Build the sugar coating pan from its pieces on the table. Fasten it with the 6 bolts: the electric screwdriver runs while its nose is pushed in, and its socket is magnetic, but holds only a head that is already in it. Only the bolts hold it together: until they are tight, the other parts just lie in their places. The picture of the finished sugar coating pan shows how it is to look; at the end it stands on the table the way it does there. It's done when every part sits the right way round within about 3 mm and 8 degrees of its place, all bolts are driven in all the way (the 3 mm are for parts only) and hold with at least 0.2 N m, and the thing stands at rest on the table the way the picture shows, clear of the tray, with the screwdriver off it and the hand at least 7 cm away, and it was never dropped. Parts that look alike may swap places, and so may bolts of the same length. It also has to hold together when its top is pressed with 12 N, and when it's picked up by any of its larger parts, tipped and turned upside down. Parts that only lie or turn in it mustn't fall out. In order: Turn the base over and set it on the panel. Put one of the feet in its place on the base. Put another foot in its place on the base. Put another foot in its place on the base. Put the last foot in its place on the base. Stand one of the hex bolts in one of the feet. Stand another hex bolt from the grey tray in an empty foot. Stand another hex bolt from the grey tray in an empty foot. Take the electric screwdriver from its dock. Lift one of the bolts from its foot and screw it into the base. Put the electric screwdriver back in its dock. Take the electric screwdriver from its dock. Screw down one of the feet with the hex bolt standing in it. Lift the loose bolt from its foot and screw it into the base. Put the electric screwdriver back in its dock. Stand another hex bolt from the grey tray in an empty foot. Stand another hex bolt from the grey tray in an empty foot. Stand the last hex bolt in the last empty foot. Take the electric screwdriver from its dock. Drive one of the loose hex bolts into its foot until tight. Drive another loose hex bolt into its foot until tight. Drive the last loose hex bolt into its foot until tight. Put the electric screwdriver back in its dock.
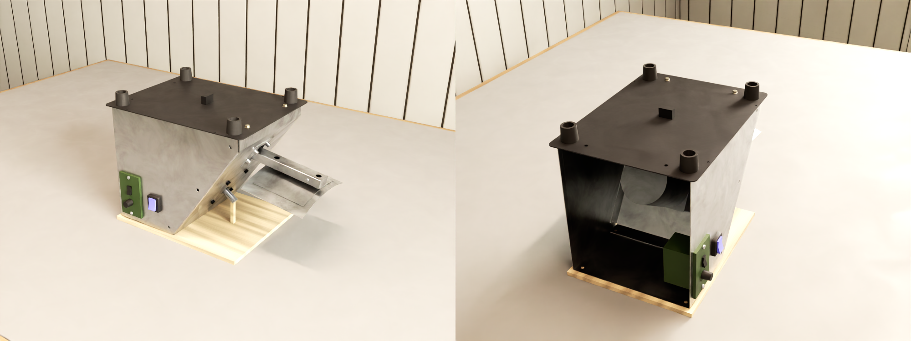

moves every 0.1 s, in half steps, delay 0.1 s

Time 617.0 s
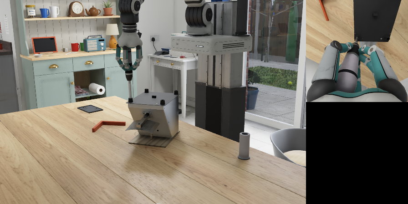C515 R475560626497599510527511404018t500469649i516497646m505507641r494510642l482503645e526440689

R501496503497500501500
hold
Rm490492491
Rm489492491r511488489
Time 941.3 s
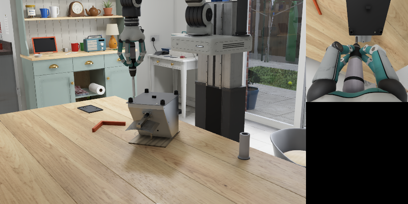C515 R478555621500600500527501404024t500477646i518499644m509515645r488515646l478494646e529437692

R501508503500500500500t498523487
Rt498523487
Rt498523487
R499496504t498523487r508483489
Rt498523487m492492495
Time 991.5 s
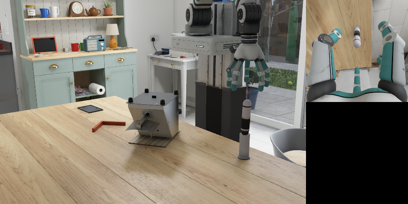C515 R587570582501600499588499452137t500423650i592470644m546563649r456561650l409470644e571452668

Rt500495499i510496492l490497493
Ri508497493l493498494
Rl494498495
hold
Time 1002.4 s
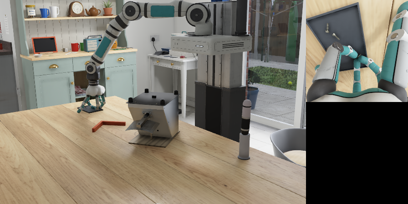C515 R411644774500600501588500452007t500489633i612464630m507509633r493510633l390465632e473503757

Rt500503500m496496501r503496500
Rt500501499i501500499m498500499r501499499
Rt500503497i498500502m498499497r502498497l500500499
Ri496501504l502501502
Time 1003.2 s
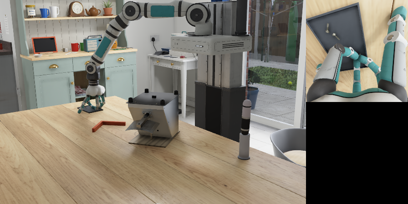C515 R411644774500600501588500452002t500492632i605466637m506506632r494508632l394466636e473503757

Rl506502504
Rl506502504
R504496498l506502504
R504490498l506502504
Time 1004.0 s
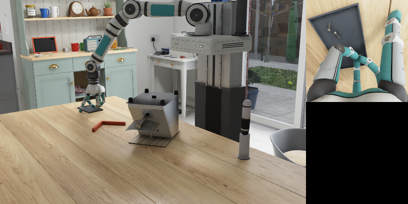C515 R411642774500600501588501452001t500492632i601467639m505507632r494508632l403469641e474500757

R501484498
hold
hold
R503498499
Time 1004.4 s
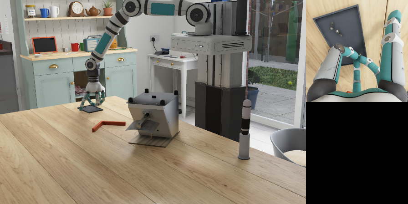C515 R411639774500600501588500452001t500492632i601467639m505507632r494508632l405469642e474498757

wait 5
Rm500497498
hold
hold
Rm500498499
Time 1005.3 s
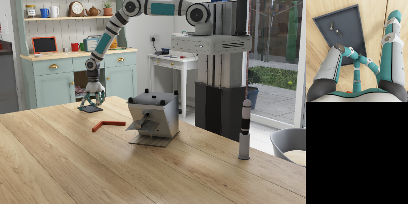C515 R411639774500600501588500452001t500492632i601467639m506506632r494508632l405469642e474498757

hold
hold
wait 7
Rr501498498
R505488496500502500500
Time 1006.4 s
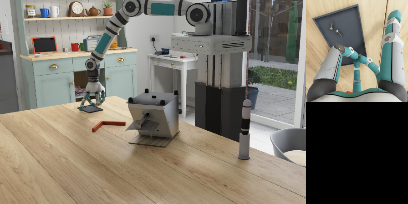C515 R411639774500600501588500452001t500492632i601467639m506506632r494508632l405469642e474498757

R508466488
R515450474500504500500
R527446450500510500500
R538450434500514500500
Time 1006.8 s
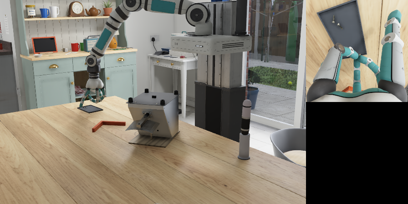C515 R413632770500600501586500450001t500492632i601467639m506506632r494508632l405469642e475491756

R544452428500516500500t500503498
R547454428498518499500
R543454426498520499500r501498499
R542452427498522499500
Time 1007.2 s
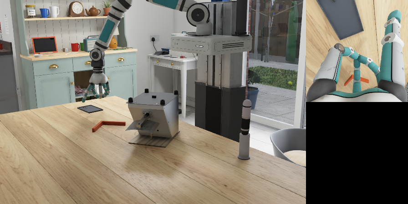C515 R422622754500600500579501439001t500492632i601467639m506506632r494508632l405469642e478476747

R544452428500524500500
R546452429500524500500
R547452428498526499500
R548454429498526499500
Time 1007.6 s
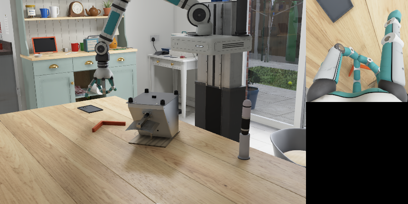C515 R431612738499600501567501426001t500492632i601467639m506506632r494508632l405469642e483463738

R547454431498528499500
R549452432498528499500
R552450431498528499500
R556450432500530500500
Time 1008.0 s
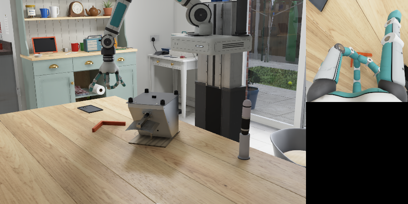C515 R442602723499600500550501413001t500492632i601467639m506506632r494508632l405469642e491452729

R560452437500530500500
R561454440498530499500
R562456441498530499500
R563458439499530497500
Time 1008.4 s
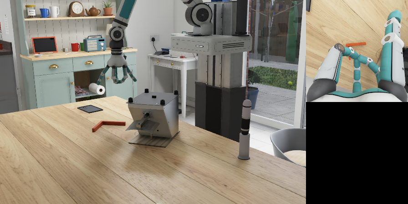C515 R454592709499600501529501404001t500492632i601467639m506506632r494508632l405469642e503442722

R563460439499528497500
R563468439498528499500
R568480440498528499500r500497498
R574490441498528499500
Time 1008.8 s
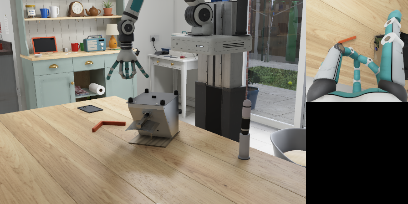C515 R468584695499600501507501400001t500492632i601467639m506506632r494508632l405469642e515435717

R577496444498528499500
R581498449498528499500
R583498453498526499500
R584498455498524499500
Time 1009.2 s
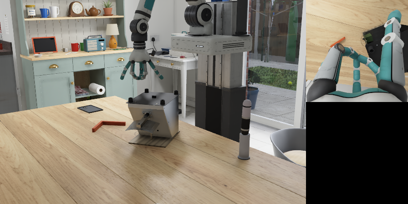C515 R485584683500600501486501401001t500492632i601467639m506506632r494507632l405469642e524431711

R584498455498522499500
R584500455498522499500
R584502455498520499500r502498499
R583500457498518499500
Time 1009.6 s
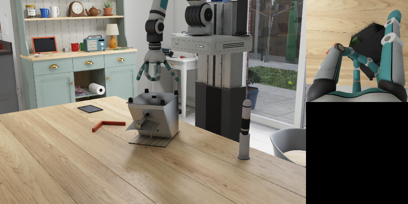C515 R503584673499600501470501405001t500492632i601467639m506506632r494507632l405469642e532429707

R581496456498518499500
R570496461498514499500r501498498
R551502472498508499500
R530506484499504497500
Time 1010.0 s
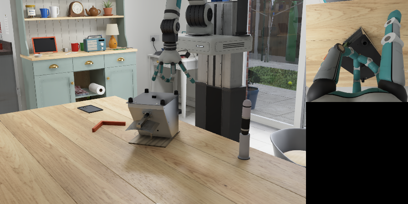C515 R520584663499600501459500409001t500492632i601467639m506506632r494507633l405469642e541429702

R514506493499502497500
hold
R503500499498500499500
hold
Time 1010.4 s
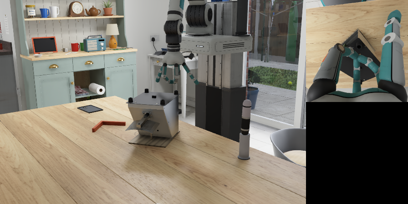C515 R522585662500600501458501409001t500492632i601467639m506506632r494507632l405469642e542429700

hold
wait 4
Rr502498498
hold
Rm498499499
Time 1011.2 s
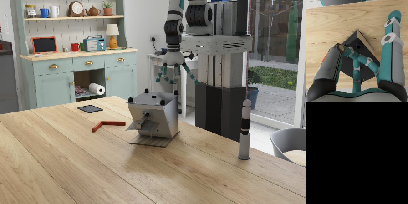C515 R522585662500600500458500409001t500492632i601467639m506506632r494507632l405469642e542430700

hold
hold
hold
hold
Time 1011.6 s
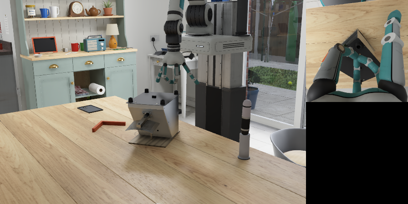C515 R522585662500600500458500409001t500492632i601467639m506506632r494507633l405469642e542430700

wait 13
R501500503501500503500
R501500503502502508500
R502502504503502517500
R505502503504502522500
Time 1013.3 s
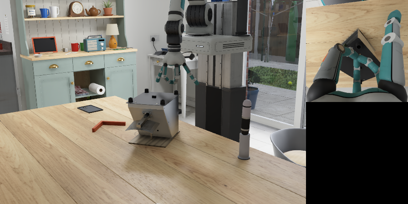C515 R522585662497600501457500410001t500492632i601467639m506506632r494507633l405469642e542430700

R506502502506502523500
R504502501505502525500
R503502502504504529500
R505502503506504533500m499498499
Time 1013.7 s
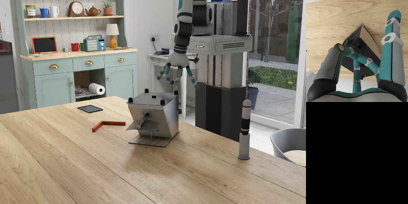C515 R523586662478597506456495410001t500492632i601467639m506506632r494507633l405469642e548431695

R506502502507504536500
R504504501508504542500
R504504501508504544500
R504504501507504546500
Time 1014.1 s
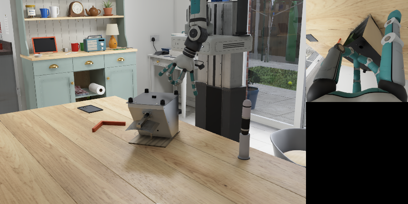C515 R523586662455589511456489411001t500492632i601467639m506506632r494507633l405469642e554434688

R503504502506504545500
R503504502506502545500
R505506503507502546500
R505508503507502546500
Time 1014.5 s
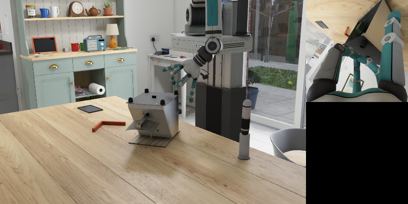C515 R523587662426565517461478411001t500492632i601467639m506506632r494507633l405469642e569449671

R503508502505502542500
R503508502504502537500
R502510504503502524500
R501514503502500511500
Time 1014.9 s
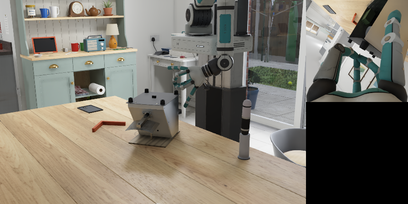C515 R524588662410539520467471410001t500492632i601467639m506506632r494507633l405469642e577463661

R499510502
R498504503
hold
R501500503
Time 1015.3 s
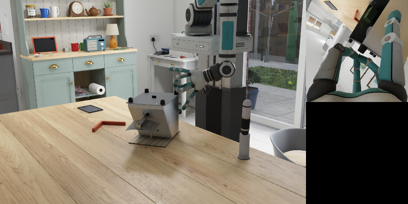C515 R523590662409537521468470410001t500492632i601467639m506506632r494507633l405469642e578466660

hold
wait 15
R499502502
R498506503500502500500
R499506504
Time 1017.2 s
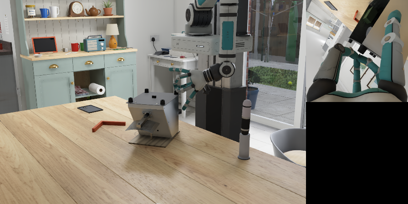C515 R523590662409537521467470410001t500492632i601467639m506506632r494507633l405469642e578466659

R501504503
R502500501
R503500502
R503500502
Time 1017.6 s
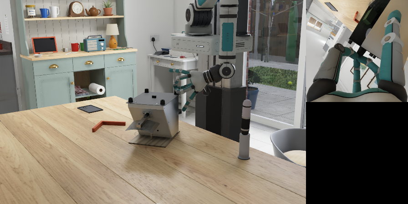C515 R524591662410537521467471410001t500492632i601467639m506506632r494507633l405469642e578467659

Rt500502498i502500499m500499499r501499499
Rt500501500i501500500m500499500
Rt500499500m501500500r500501500
Rr499501500
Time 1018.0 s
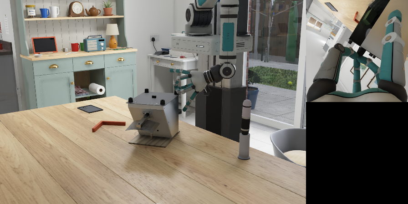C515 R524591662410537521467470410001t500492632i601467639m505506632r494508633l405469642e578467659

Rt500498500m501501500
Rt500498500m502502500r499501500
hold
Rm502502500
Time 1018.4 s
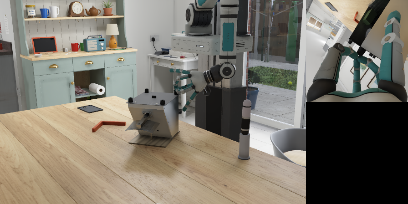C515 R524591662410537521467471410004t500490633i600467640m506507632r493508633l405469642e578467659

Ri501499499
Rm502501501
hold
hold
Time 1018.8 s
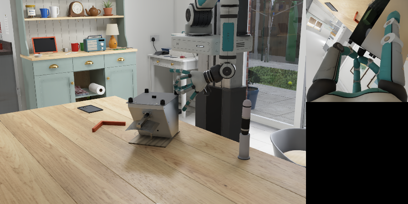C515 R524591662410537521467471410006t500490632i599467640m507508631r493509633l405469642e578467659

hold
hold
Rm502501502
hold
hold
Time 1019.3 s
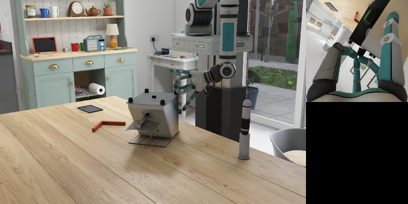C515 R524591662410537521467470410006t500490632i598467641m507509632r493509633l405469642e578467659

hold
R499494502499500497500t500497500m504502501r499502500
R497484501499500494500t500496500i507498495m505504501r498503500l493498495
R496476502498500489500t500496500i505499496m503504501l488496492
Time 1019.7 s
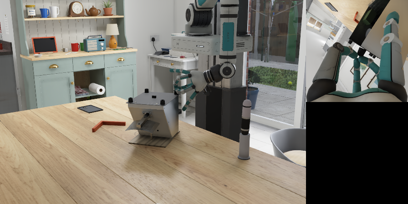C515 R524591662410538521467471410007t500489632i598467641m508509633r493509633l405469642e578466660

R496478502495498475500i510497492m500502500l487496491
R496484502493498464500i506499495m498500499l490497492
R496488502495498458500i509497493m498500499l494498494
R494490501494498455500i506498495l496498496
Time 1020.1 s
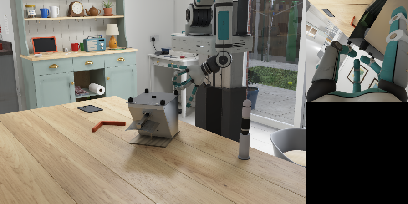C515 R524587662417553519463474411014t500485633i606465635m510512633r491512633l392465634e572454667

R494490501493498454500l497499497
R493492503492496456500
R495494504492496456500l499500499
R495494504493498454500
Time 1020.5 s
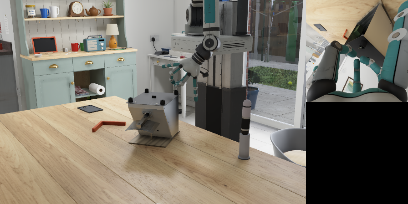C515 R523587662439578514458483411014t500485633i613463629m509512632r491512633l388464630e561439680

R493492503493496454500
R493492503490496457500
R494494501492496466500
R496496502494498469500
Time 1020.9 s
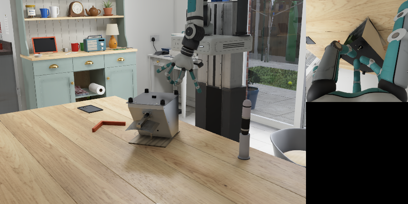C515 R523586662468594508456493411014t500485633i612463630m509512632r491512633l388464629e550431693

R494494501495498472500
R490494500494496474500
R488494499494496474500
R483496493494496477500
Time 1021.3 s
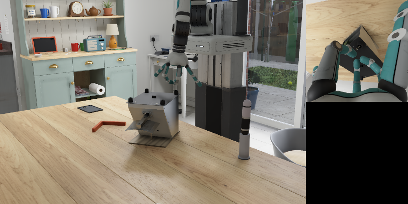C515 R522585662489599503456498410014t500485633i612463630m509512632r491512633l388464629e545430699

R463504477496498485500
R442512465
R446512466
R461508476
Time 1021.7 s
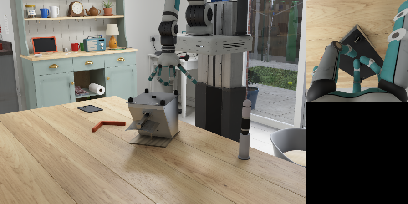C515 R515586657500600500457500409014t500485633i612463630m509512632r491512633l388464629e537432697

R479502488
R491498496
hold
R500500500
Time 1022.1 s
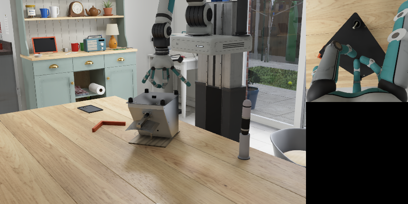C515 R509587653500600500458500409014t500485633i612463630m509512632r491512633l388464629e534435694

hold
hold
hold
hold
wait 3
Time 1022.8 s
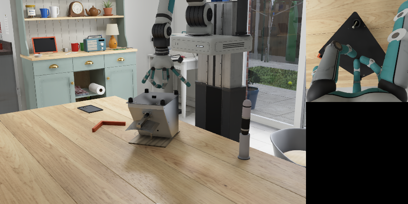C515 R509588653500600500458500409014t500485633i612463630m509512632r491512633l388464629e534435694

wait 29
R502494504500502500500t500497500m501502500r499502500
R508480510500512500500t500494500m503505500r497505500
R515474517500528500500t500492500m504506500r496507500
R520482521500548500500r496505500
R520492521500566500500t500497500
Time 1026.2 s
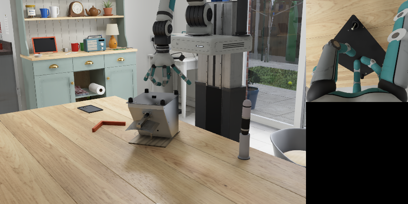C515 R510584654500600500448500414023t500480633i612463630m511516632r489516633l388464629e536433697

R516498518500574500500
R518500517500574500500
R516500518500574500500
R518498520498574499500
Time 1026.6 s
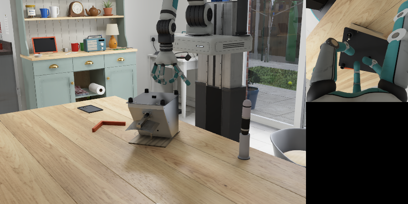C515 R514584658500600501413500451030t500477633i612463630m513518632r486518633l388464629e538431699

R520498521498574499500
R520504521500566500500
R516514516500544500500
R509520511500522500500
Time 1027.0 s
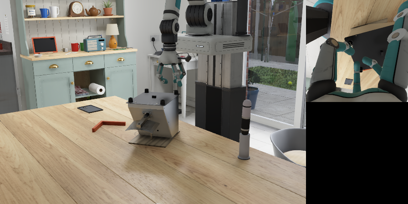C515 R518584661500600500400500503030t500477633i612463630m513518632r486518633l388464629e540430700

R506516509500510500500
R503508507
hold
hold
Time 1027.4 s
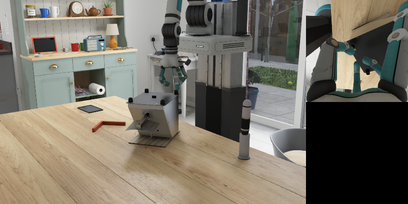C515 R520588663500600500401500514030t500477633i612463630m513518632r486518633l388464629e539431698

R501500503
hold
hold
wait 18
R501504503
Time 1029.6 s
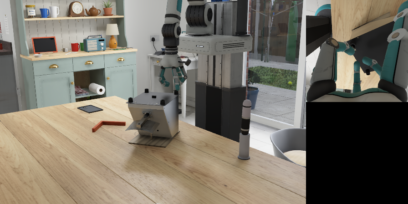C515 R520588663500600500401500514030t500477633i612463630m513518632r486518633l388464629e539431698

R501512503
R499516502
R499516502
R499510502
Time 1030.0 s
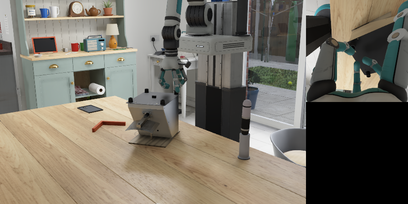C515 R520591663500600500401500514030t500477633i612463630m513518632r486518633l388464629e537433696

R501506503
R501504503
R501504503
R501504503
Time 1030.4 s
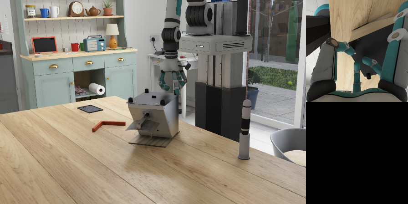C515 R520593663500600500401500514030t500477633i612463630m513518632r486518633l388464629e536434693

R501504503
R501502503
R501500503
hold
